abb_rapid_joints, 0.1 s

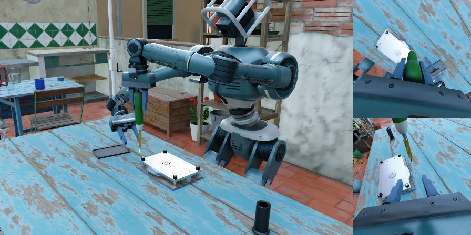R joints 57 57 -73 95 -53 46 -71, 489 -140 114, 14 85 -51, 99 -17 0, 50. L joints 99 -2 -82 61 -87 101 -87, 508 -54 272, 2 1 -100, 49 -87 0, 34. Torso joints 355. Base. Camera 1112 856 567, -62 -72 -30, -76 65 1
T_ROB_R: MoveAbsJ [57.3,56.5,-72.7,94.5,-53.2,46.0,-71.1], vmax, fine, tool0;
T_ROB_R: g_MoveTo 49.8;
T_ROB_L: MoveAbsJ [98.9,-2.0,-81.9,60.5,-87.3,101.2,-87.2], vmax, fine, tool0;
T_ROB_L: g_MoveTo 34.0;
Set_torso [354.8];
Set_base [0.0,0.0,0.0];

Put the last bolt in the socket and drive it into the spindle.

T_ROB_R: MoveAbsJ [70.2,61.9,-81.7,102.2,-71.7,55.1,-51.0], vmax, fine, tool0;
T_ROB_L: MoveAbsJ [97.5,3.3,-81.4,74.1,-86.3,100.9,-78.9], vmax, fine, tool0;
T_ROB_L: g_MoveTo 0.0;
